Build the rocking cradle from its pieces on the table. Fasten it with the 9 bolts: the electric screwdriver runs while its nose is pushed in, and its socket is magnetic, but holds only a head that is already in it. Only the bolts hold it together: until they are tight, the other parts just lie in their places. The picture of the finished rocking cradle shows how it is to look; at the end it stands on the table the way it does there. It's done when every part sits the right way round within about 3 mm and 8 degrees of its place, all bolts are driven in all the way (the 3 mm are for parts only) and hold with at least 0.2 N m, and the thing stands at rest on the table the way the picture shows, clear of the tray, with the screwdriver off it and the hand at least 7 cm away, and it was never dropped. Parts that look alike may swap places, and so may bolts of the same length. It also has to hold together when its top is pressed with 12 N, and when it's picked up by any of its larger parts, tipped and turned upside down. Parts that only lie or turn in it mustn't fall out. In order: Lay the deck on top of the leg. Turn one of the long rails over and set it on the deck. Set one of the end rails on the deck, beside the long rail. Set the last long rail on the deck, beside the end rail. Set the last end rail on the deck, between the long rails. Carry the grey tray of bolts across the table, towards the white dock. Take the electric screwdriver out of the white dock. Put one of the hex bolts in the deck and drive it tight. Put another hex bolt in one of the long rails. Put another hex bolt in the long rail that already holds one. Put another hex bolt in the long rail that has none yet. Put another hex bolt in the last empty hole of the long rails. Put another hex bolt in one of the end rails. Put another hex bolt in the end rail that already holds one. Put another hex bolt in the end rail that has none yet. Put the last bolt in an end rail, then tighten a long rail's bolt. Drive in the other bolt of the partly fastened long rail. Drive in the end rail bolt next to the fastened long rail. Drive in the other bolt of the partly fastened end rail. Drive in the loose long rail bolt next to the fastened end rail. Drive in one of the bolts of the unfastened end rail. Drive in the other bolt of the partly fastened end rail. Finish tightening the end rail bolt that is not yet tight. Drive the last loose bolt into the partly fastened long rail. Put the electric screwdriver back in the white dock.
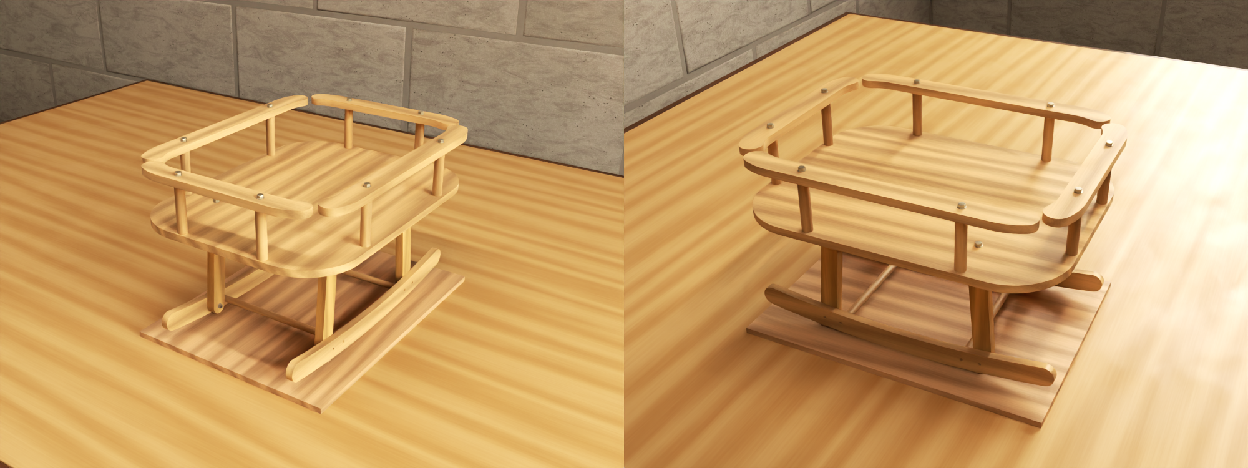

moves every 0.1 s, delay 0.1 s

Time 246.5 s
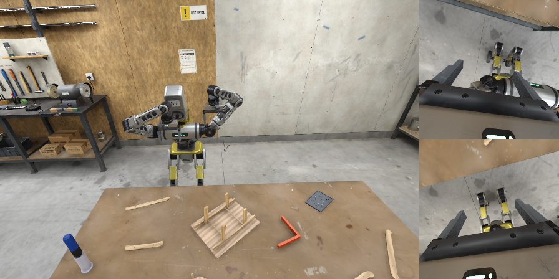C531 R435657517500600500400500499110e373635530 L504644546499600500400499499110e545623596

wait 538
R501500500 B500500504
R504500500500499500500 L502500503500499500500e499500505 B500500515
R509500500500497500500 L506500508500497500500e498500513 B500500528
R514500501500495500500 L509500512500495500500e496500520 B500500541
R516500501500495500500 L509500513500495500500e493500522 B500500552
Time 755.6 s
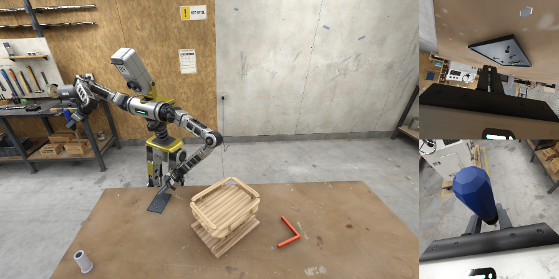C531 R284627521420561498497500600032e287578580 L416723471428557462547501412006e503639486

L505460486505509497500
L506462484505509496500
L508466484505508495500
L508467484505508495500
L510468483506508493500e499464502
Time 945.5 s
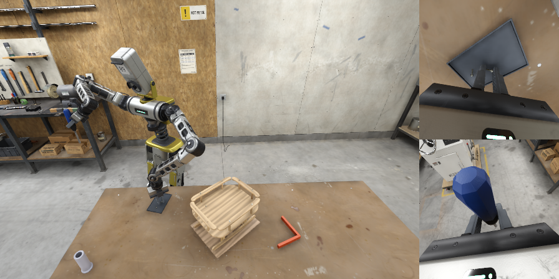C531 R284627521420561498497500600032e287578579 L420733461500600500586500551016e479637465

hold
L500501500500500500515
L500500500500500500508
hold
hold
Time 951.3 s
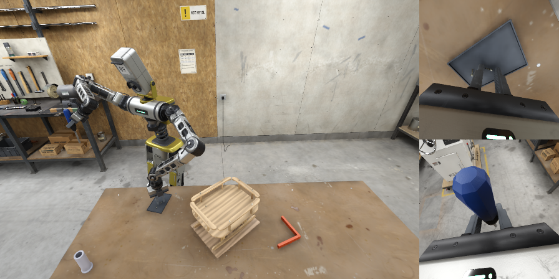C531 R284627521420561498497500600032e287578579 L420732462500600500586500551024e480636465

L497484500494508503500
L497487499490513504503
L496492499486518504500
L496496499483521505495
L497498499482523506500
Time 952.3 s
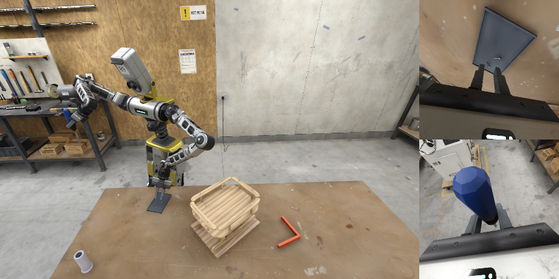C531 R284627521420561498497500600032e287578579 L419724460470587461595525482022e493634473

L504498498481524504500
L503497499482524504496
L502496500482524503500
L500496501482524502500
L499496501484523502500
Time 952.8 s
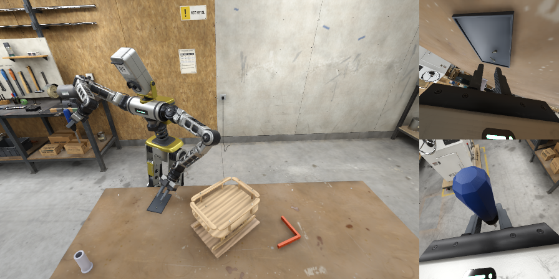C531 R284627521420561498497500600032e287578579 L420723460443568454574517435025e500632480

L499500501487520501500
L499506501490515501500
L498510501493510501500e493507493
L498513500
L499512499498501500500
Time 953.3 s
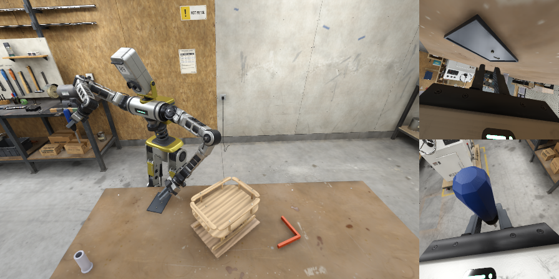C531 R284627521420561498497500600032e287578579 L420725461427557461548501412020e500633480

L500509500
L501505500500500500500
L500502500
hold
L500500500
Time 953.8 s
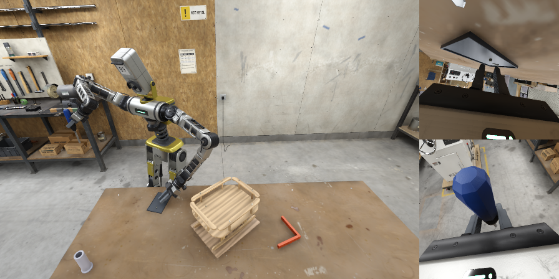C531 R284627521420561498497500600032e287578580 L420729460427556461547500412020e497636478

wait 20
L500500500500500500494
L500501500
L500502501500500500493
L500503501500499500500
L501505501500498500500
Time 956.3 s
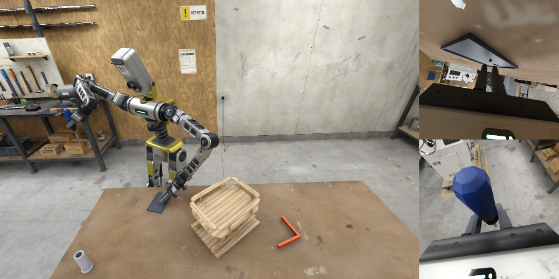C531 R284627521420561498497500600032e287578580 L420729460427556461547500412011e497637478

L501506501
L500505501
L500503500
L500503500
L500503500
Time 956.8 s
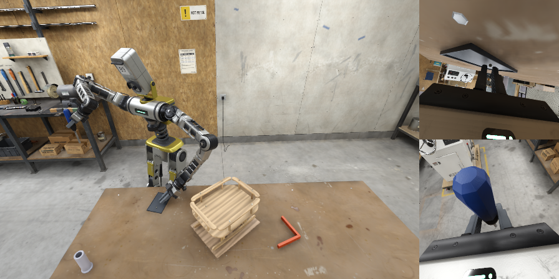C531 R284627521420561498497500600032e287578580 L420732461428556460548500413011e496638478

L500502500
hold
hold
L500501500500500500489
hold
hold
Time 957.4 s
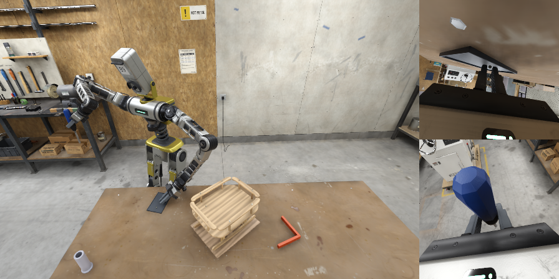C531 R284627521420561498497500600032e287578580 L420732461427556460548500413006e496639478

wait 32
L500500500
L501497500
L501491500
L501483499499501499500
L504477496498504497500
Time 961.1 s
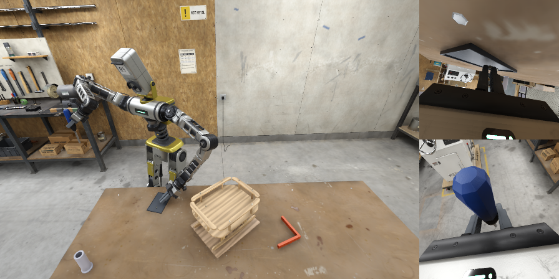C531 R284627521420561498497500600032e287578580 L420731461428556460548500413006e497638478

L509471492496508494500
L513466488493511491500
L517464484491514487500
L518468482491515486500
L515477483493512489500
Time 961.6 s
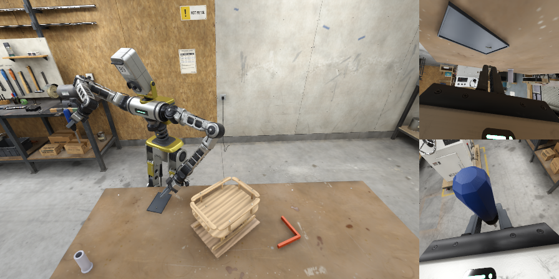C531 R284627521420560498497500600032e287578580 L426714455430563465532484407006e507623487

L513483485495509491500
L512484485495508491500e502486505
Re500499500 L515482481494509489500e500482502
L521478473493511485500
L527473467493513481500
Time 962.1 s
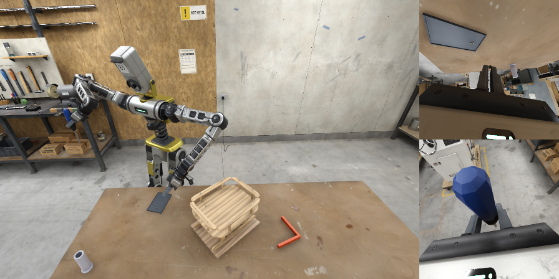C531 R284627521420560497497500600032e287577579 L433703446437572470510469406006e511615493

L528470462493511482500
L528476461493510483500
L528479461494509482500
L528481461495507481500
L529482460496506481500
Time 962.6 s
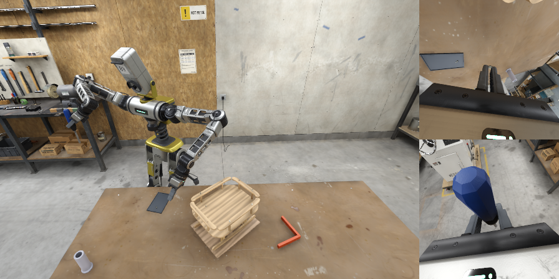C531 R284627521420560498497500600032e287578579 L447689425458586470477458412006e511612494

L531483460497506481500
L533485462498505480500
L537486464499503479500
L541488467500501479500
L545490472502500478500
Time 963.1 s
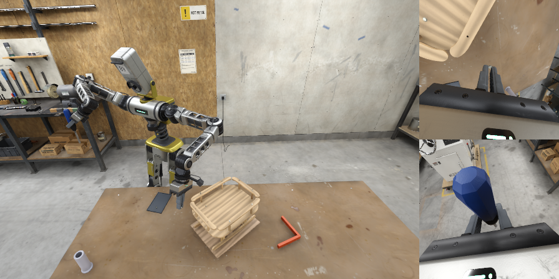C531 R284627521420561498497500600032e287578579 L465680403489594468454467418006e505619484

L548494478505498477500
L546500485506496479500
L538507491507496483500
L528511495506497488500
L517513498503498492500
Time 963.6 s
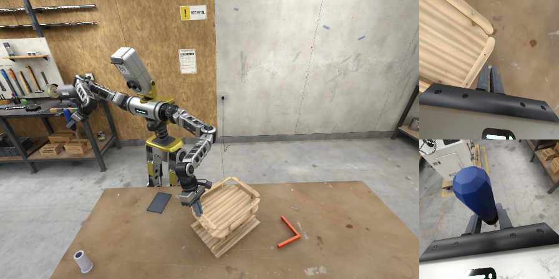C531 R284627521420561498497500600032e287578579 L488678392526594477449493414006e495626474

L509512499501498496500
L504510500
L501506500
hold
L500501501
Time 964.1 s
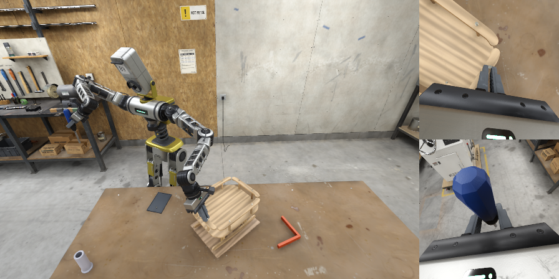C531 R284627521420561498497500600032e287578579 L494684391533592481451500413006e493628472

hold
hold
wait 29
L500501500
L500502500
L500503500501500500500
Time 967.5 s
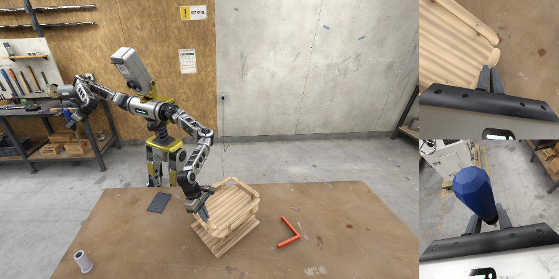C531 R284627521420561498497500600032e287578579 L493684392533592481451500413006e493628472

L500503501
L500502501500501501500
L501502500
hold
L499501500
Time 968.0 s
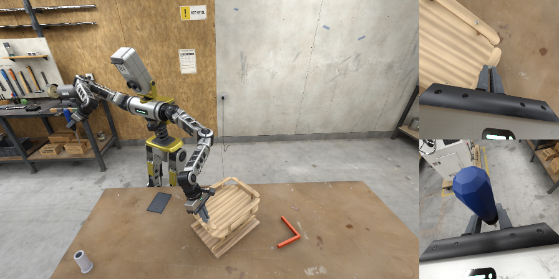C531 R284627521420561498497500600032e287578579 L494685392533593481451500413006e493628472

L499501500
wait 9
L501500500
hold
L501501501
hold
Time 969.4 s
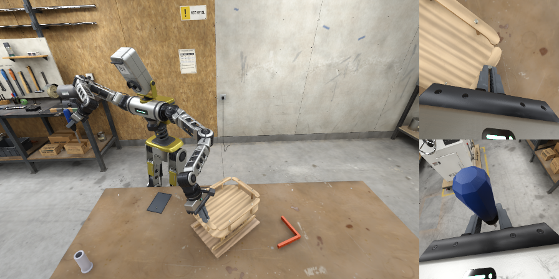C531 R284627521420561498497500600032e287578579 L494686392532593481451500413006e493628472

hold
L500500500500500500514
L500500500500500500507
hold
hold
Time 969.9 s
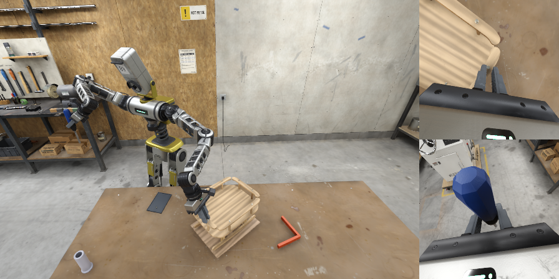C531 R284627521420561498497500600032e287578579 L494686392533593481451500413013e493628472

hold
hold
hold
hold
hold
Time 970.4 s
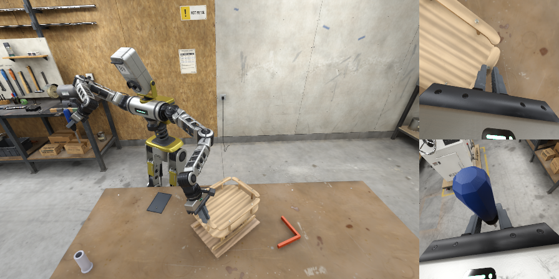C531 R284627521420561498497500600032e287578579 L494686392533593481451500413013e493628472

hold
hold
hold
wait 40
L500498500
L500495500
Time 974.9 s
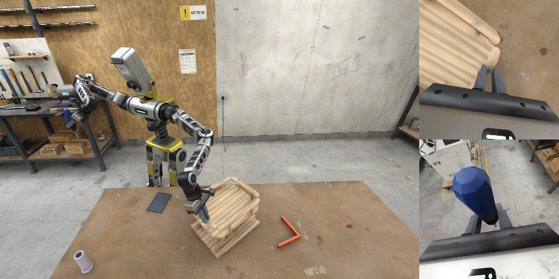C531 R284627521420561498497500600032e287578579 L494686392533593481451500413013e493628472

L499490501501501501513
L498485502503503503500
L496482505505507506525
L493482509507511509500
L491483513509515512500
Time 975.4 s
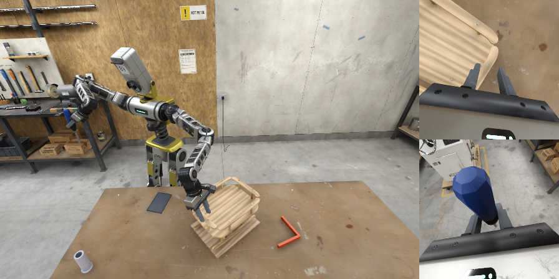C531 R284627521420561498497500600032e287578579 L492680393527595484446501416040e494626473

L490486515511517514500
L490493514511515513500
L493503511508512510500
L496511507505508506500
L499516504503503503500
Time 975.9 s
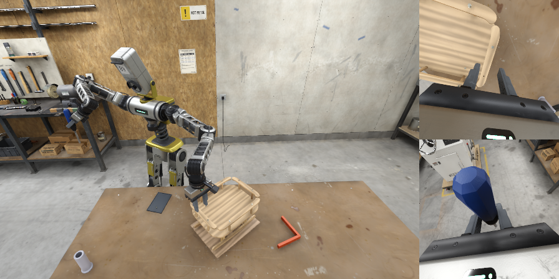C531 R284627521420561498497500600032e287578579 L488675400503600497425500434040e495624473

L499516501501501501500
L500511500
L500506500
hold
hold
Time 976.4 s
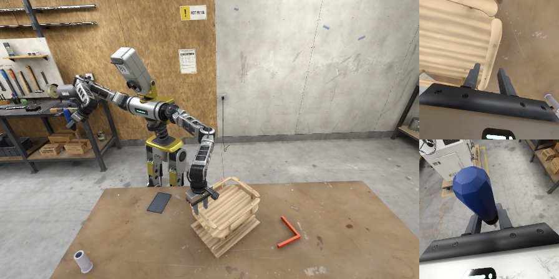C531 R284627521420561498497500600032e287578579 L487681401500600500422500437040e495626473

hold
L500500500
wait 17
L500502500
L501505499
L501509499
L501512500
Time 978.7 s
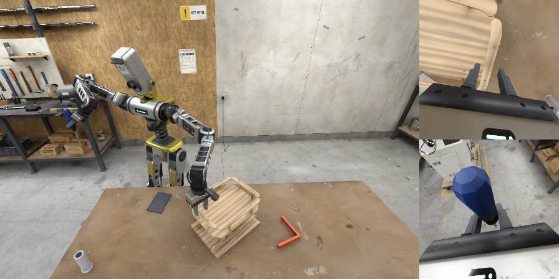C531 R284627521420561498497500600032e287578579 L487683401500600500422500437040e494626473

L501512501
L501510501
L500507500
L500505500
L500503501
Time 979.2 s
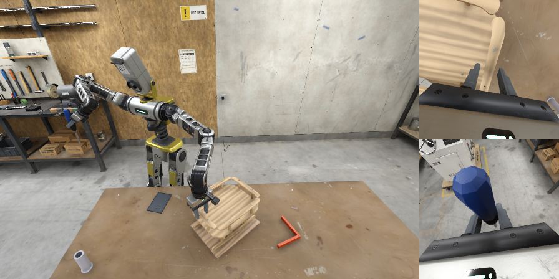C531 R284627521420561498497500600032e287578579 L487688401500600500422500437040e494628473

hold
hold
L501500500500500500460
hold
hold
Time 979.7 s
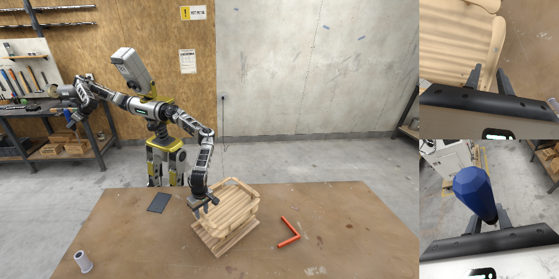C531 R284627521420561498497500600032e287578579 L488689401500600500422500437022e494628473

hold
hold
hold
hold
hold
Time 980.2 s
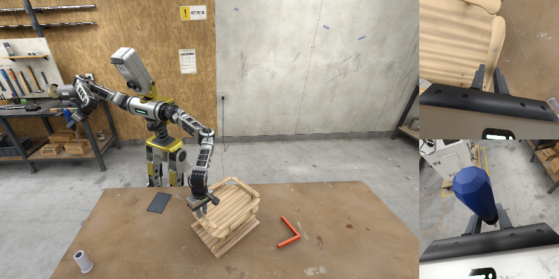C531 R284627521420561498497500600032e287578579 L488689401500600500422500437020e494628473

hold
hold
hold
L500499500
hold
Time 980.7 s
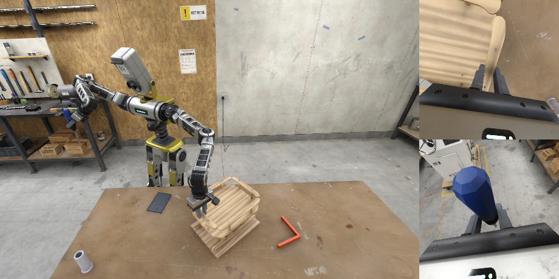C531 R284627521420561498497500600032e287578579 L488689401500600500422500437020e494628473

L499499500
L500499499
L500499498
L500500498500501500500
L500501498
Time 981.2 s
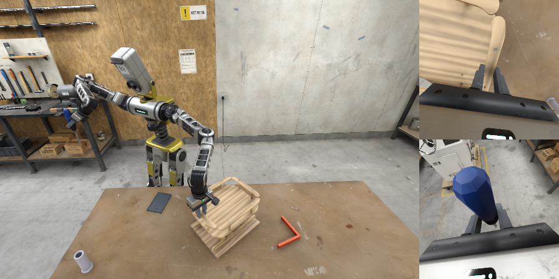C531 R284627521420561498497500600032e287578579 L487688401500600500422500437020e494628473

L500501499
L500501500
L500502501
hold
L500501500500501500516
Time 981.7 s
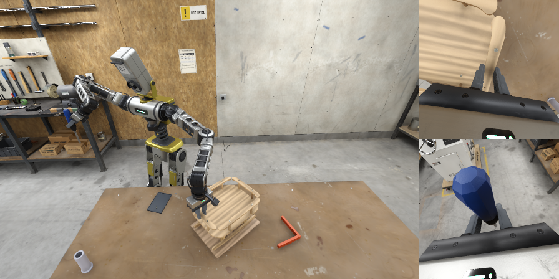C531 R284627521420561498497500600032e287578579 L487689400500600500422500438020e493628472

hold
hold
L501500500
hold
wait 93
L500498500
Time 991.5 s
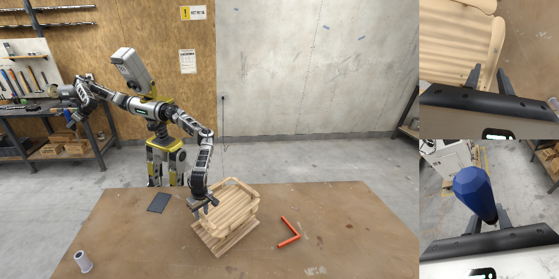C531 R284627521420561498497500600032e287578579 L487689400500600500421500438036e493628472

L500494500
L499487501501499501500
L497481501
L490479502502500502503
L479479505504500505500
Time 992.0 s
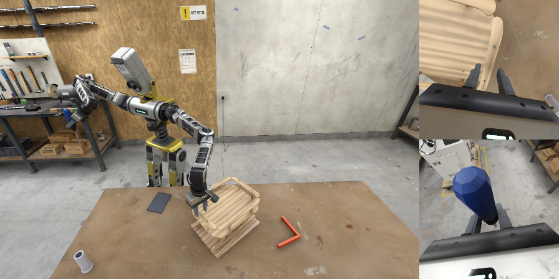C531 R284627521420561498497500600032e287578579 L486682401499600501422500438036e493627472

L468483508506500508493
L459489512508500511500
L454496516509501512496
L453503521510502512500
L454508524511503513497
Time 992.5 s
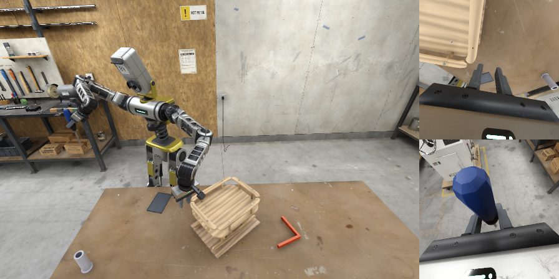C531 R284627521420561498497500600032e287578579 L466676408482597515422495438028e491627470

L456514527512504512500
L458520528512504511497
L460523527512504510500
L463526527511505509500
L467529529511505507500
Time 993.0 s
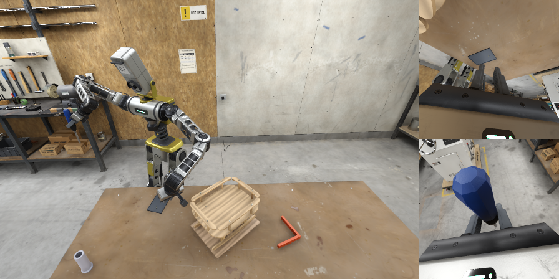C531 R284627521420561498497500600032e287578579 L442686423465586538419492443022e488633470

L470531529512504507500
L471533529512503507500
L471535529512501506503
L472534529512500505500
L475533528511500504495
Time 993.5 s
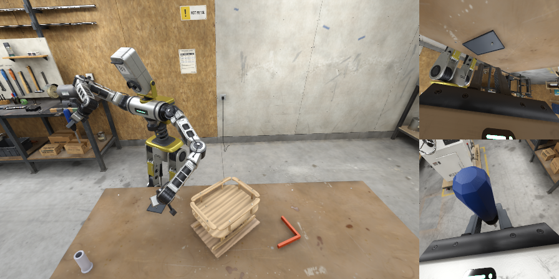C531 R284627521420561498497500600032e287578579 L426704440459570558416496446025e482644469

L476533527510499504500
L480533523509498504500
L487532516507498503500
L493528509504499502500
L496522505
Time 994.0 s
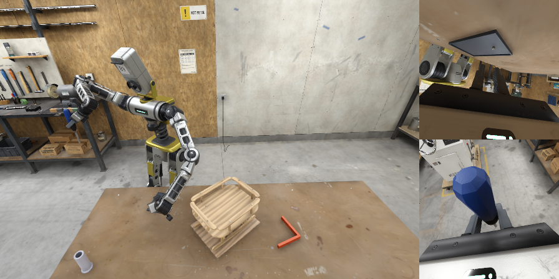C531 R284627521420561498497500600032e287578579 L416722452453557568418500443020e473657471

L498516502
L500510500
L500505499
hold
hold
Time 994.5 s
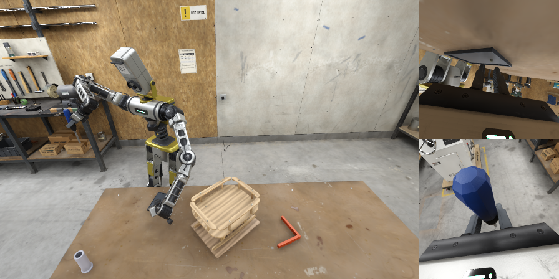C531 R284627521420561498497500600032e287578579 L415729453453556568418500443020e467661472

L500500500
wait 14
L500500500500500500495
L500501500
L500502501500499500497
L500503501
L500505500
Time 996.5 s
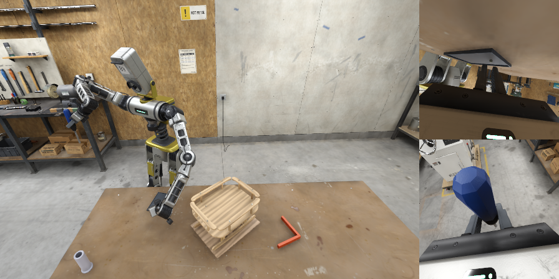C531 R284627521420561498497500600032e287578579 L415729453453556568418500443011e467661472

L500505500
L500504500
L500504499
L500504499
L500503500
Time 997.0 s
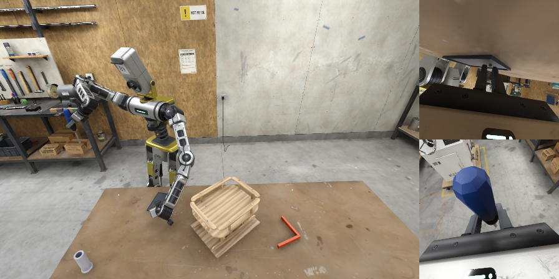C531 R284627521420561498497500600032e287578579 L415732453453556568418500443011e465662472

L500502501
hold
L500501500500500500489
L501501500
hold
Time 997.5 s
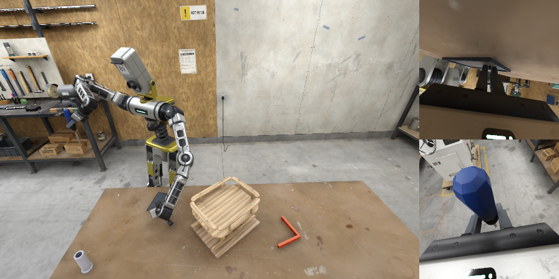C531 R284627521420561498497500600032e287578579 L415732453453556568418500443006e464662472

hold
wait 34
L500499500
L500495500
L501489499500500499500
L502483497499500498500
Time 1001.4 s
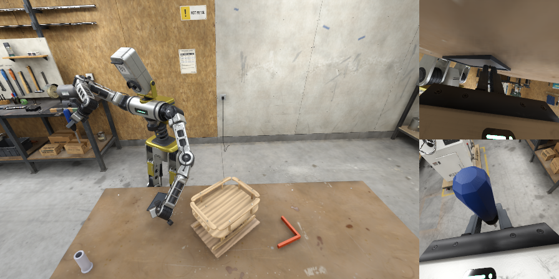C531 R284627521420561498497500600032e287578579 L415731453453556568418500443006e465662472

L505477492496501494500
L509471487493501489500
L514467480490500485500
L517466474488500482500
L521465473487499481500
